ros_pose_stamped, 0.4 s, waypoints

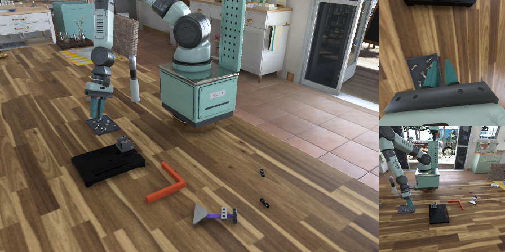R 371 -152 79, 34 22 -92, 94 2 35, 18. Camera 705 935 613, -51 -71 -47, -81 58 1
pose: {position: {x: 0.3715, y: -0.1522, z: 0.0794}, orientation: {x: 0.670, y: 0.714, z: 0.199, w: 0.049}}
gripper: {position: 0.0179}

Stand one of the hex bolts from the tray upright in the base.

pose: {position: {x: 0.3428, y: -0.2041, z: 0.0766}, orientation: {x: 0.798, y: 0.548, z: 0.250, w: -0.003}}
gripper: {position: 0.0159}
